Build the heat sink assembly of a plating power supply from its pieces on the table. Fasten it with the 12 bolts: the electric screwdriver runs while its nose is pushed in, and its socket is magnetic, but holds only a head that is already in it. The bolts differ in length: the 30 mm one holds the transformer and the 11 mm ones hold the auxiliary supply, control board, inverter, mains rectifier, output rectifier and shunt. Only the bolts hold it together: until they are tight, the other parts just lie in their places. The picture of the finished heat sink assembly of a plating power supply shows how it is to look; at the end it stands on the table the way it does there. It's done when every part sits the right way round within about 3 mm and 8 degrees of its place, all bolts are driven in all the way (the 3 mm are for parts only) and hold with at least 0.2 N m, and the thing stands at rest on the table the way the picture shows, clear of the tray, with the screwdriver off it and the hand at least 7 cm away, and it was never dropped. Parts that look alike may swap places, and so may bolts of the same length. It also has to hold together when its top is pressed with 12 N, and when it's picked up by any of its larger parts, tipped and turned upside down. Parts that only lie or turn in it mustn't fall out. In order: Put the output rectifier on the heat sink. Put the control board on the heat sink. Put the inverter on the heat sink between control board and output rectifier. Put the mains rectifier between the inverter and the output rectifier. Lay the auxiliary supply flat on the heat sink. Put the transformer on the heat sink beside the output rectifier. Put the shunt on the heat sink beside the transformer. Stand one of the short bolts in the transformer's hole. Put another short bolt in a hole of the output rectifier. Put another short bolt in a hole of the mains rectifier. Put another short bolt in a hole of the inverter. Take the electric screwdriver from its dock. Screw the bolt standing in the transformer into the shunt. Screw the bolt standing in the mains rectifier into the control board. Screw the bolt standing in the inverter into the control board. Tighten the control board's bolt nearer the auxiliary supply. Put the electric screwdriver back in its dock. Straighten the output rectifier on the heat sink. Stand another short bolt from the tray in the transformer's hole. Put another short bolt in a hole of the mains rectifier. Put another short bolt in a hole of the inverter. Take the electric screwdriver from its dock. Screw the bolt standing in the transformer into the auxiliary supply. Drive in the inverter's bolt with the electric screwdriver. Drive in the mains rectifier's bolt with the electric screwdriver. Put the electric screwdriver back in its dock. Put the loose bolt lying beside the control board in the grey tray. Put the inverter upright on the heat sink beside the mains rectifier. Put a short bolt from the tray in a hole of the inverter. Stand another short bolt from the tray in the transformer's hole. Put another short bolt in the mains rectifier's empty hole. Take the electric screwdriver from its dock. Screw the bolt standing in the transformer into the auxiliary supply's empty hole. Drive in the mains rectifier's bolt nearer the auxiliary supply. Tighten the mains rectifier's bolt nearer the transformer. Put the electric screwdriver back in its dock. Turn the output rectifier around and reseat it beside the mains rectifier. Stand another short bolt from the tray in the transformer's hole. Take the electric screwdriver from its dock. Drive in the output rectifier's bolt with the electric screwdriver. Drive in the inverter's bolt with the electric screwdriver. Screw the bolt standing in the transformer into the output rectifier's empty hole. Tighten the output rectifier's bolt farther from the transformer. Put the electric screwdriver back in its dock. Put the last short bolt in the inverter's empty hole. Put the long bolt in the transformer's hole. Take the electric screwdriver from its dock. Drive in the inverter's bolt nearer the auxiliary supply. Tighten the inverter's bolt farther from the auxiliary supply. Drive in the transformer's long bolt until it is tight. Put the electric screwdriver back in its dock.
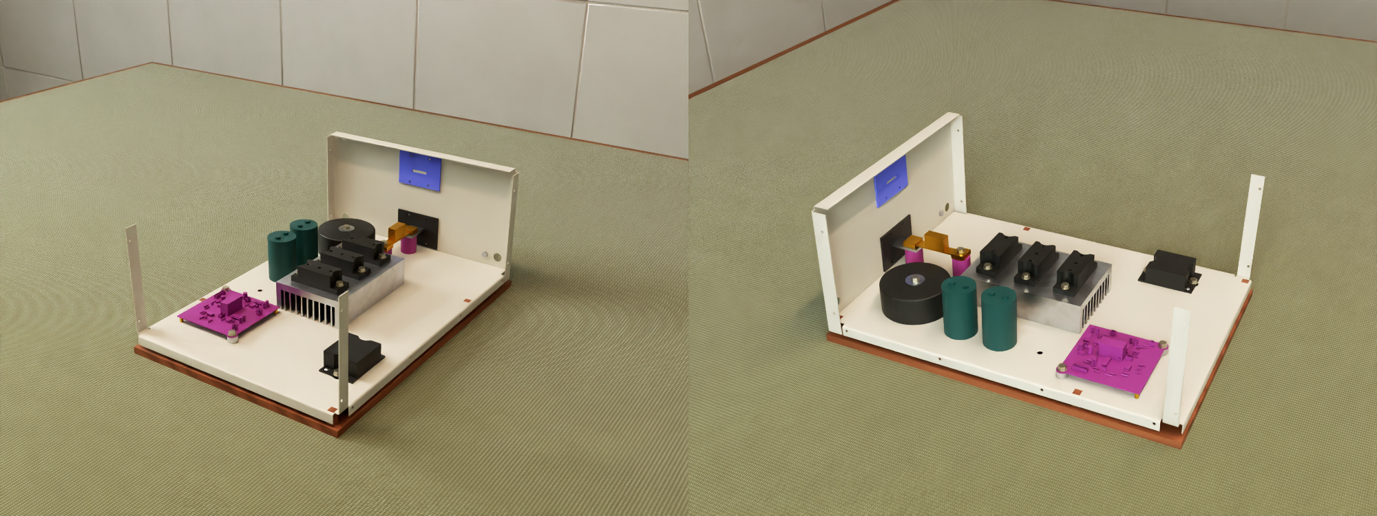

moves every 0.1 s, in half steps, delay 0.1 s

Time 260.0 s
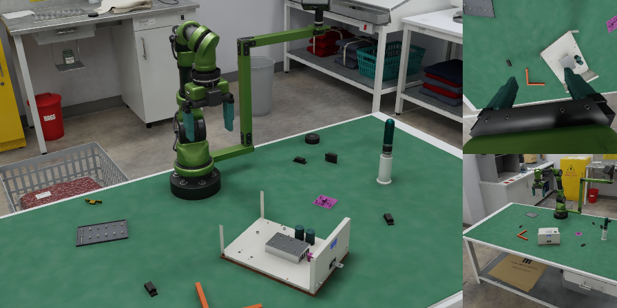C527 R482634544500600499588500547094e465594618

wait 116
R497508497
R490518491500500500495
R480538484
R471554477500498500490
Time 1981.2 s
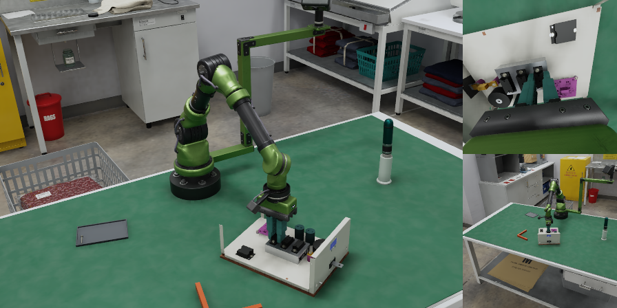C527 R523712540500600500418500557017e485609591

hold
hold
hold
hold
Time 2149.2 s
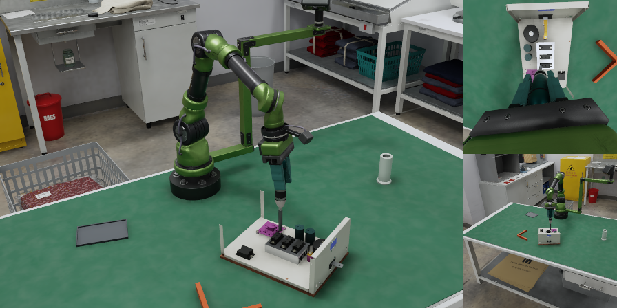C527 R528673544513599492456498410031e481597613

R500506500
R500504500
R500504500
R499504502
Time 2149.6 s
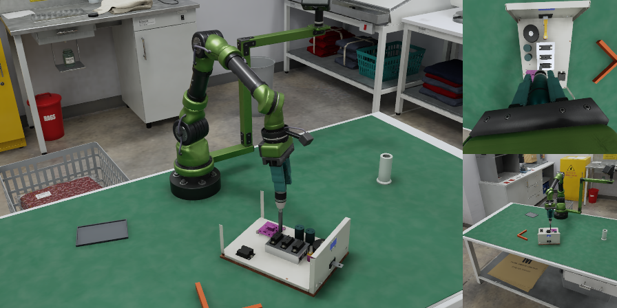C527 R528674544513599492456498410031e481597613

R499506502
R500508500
R500506500
R500502500
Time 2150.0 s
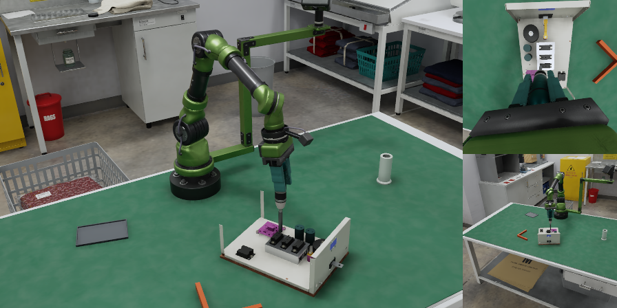C527 R528674544513599491456498410031e481597613

hold
hold
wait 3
R499506502
hold
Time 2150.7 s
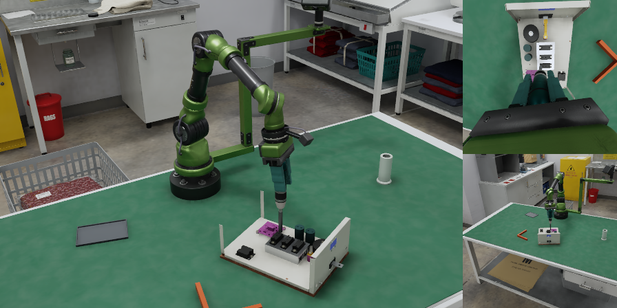C527 R528674544513599492456498410031e481597613

R501508502
R501508502
hold
hold
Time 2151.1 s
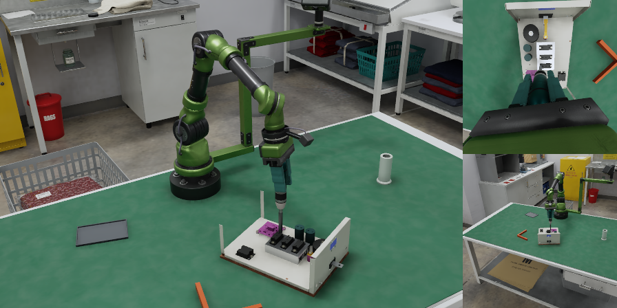C527 R528675545512599492456498410031e481597613

R500498500
hold
hold
hold
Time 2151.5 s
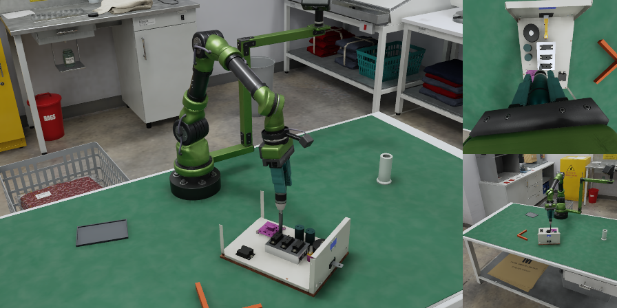C527 R528675545513599492456498410031e481597613

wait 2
R500500500
R500502500
R500506500
R501508498
hold
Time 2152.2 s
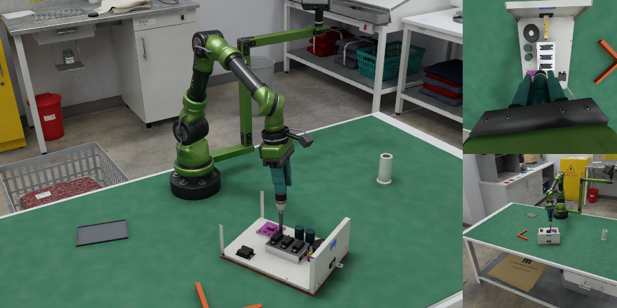C527 R529675545513599492456498410031e481597613

R498506499
hold
hold
hold
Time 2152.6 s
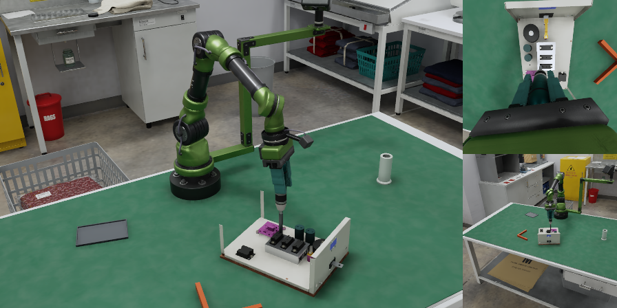C527 R528675544513599492456498410031e481597613

R500502500
hold
hold
hold
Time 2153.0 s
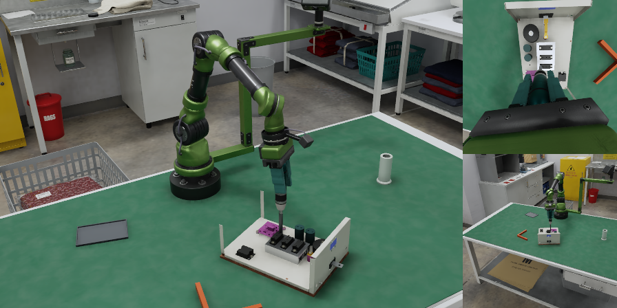C527 R528675544513599492456498410031e481597613

hold
hold
hold
R500506500
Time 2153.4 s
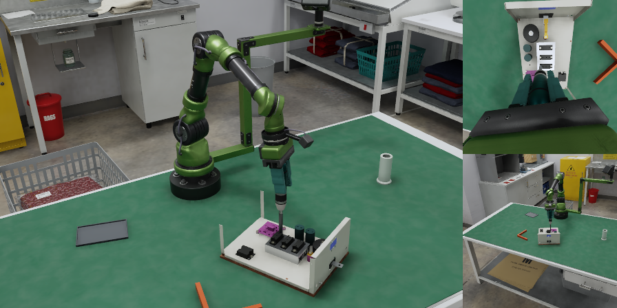C527 R528675544513599492456498410031e481597613

R500508500
hold
R499508502
hold
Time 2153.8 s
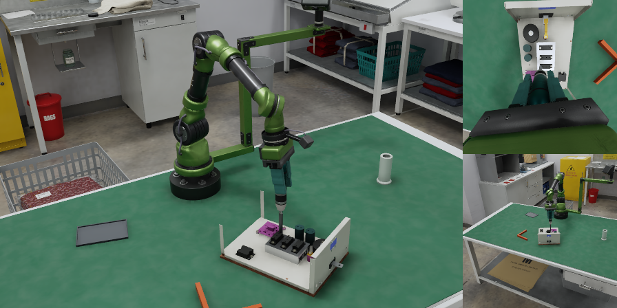C527 R528676544513599492456498410031e481597612

hold
hold
hold
R500502500
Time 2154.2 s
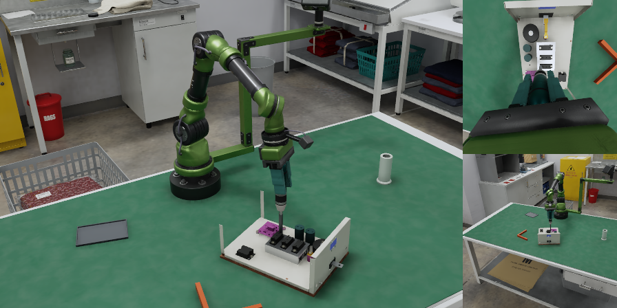C527 R528676544513599491456498410031e481597613

hold
R499502502
hold
hold
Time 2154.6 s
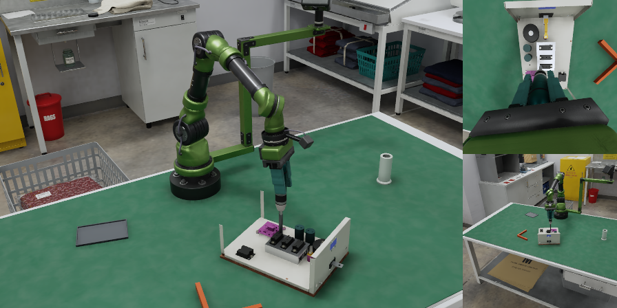C527 R528676544513599491456498410031e481597613

hold
hold
R500504500
R500508500
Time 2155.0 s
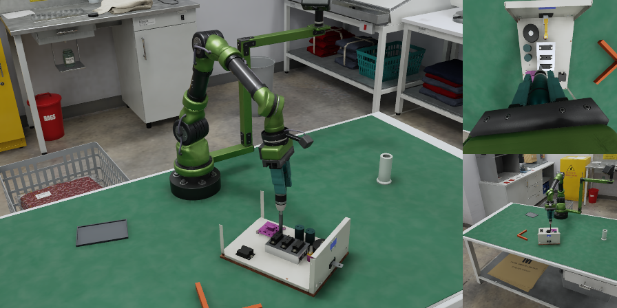C527 R528676544513599491456498410031e481597613

R500514500
R500514500
R499512502
R499512502
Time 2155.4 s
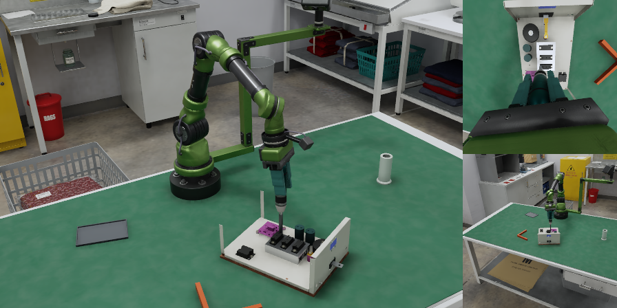C527 R528677544513599491456498410031e481597612

hold
hold
R500514500
hold
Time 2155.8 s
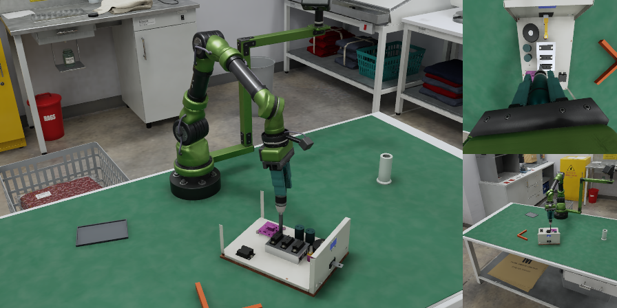C527 R528677544513599491456498410031e481597613

hold
hold
hold
R499512502
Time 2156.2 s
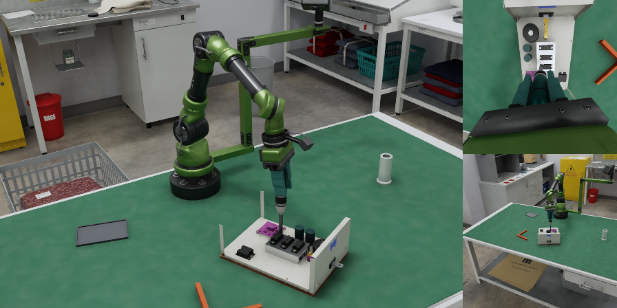C527 R529677544513599492456498410031e482597612

hold
hold
hold
R499512502
